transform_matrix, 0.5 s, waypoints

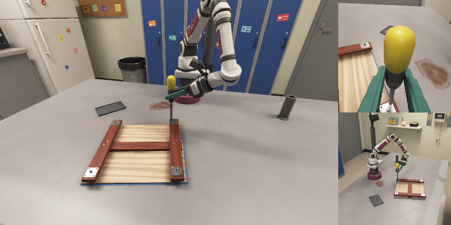R 306 -11 157, -15 -87 -48, -99 17 0, 29. Camera 867 158 434, -81 -26 -52, -29 96 -2
matrix: -0.083 -0.985 -0.150 0.306 -0.468 0.172 -0.867 -0.011 0.880 -0.002 -0.476 0.157; gripper: 0.029

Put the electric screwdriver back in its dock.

matrix: -0.081 -0.985 -0.151 0.306 -0.479 0.171 -0.861 -0.011 0.874 0.003 -0.485 0.154; gripper: 0.000
